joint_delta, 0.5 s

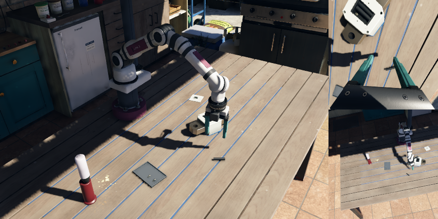R joints 4 52 72 -13 71 51, 491 -8 80, -5 11 -99, 98 21 -3, 60. Camera 943 -900 860, -52 65 -56, 80 60 -4

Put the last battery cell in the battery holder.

R554674223447660226500
